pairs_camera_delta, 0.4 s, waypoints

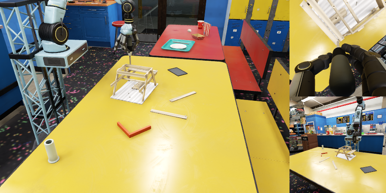R -108 -339 1582, -1 88 47, -91 19 -38, 24, tips 0 -22 175, 30 18 177, 0 26 178, -30 95 177. Base. Camera 729, -1 -87 -49

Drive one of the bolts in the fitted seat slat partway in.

position x=+0 y=-1 z=+1 grip=-14 thumb thumb_x=+0 thumb_y=+23 thumb_z=-10 index index_x=+0 index_y=-19 index_z=-8 middle middle_x=+0 middle_y=-21 middle_z=-7 ring ring_x=+0 ring_y=+0 ring_z=+0 | base forward=+0 left=+0 turn_left=+0.0
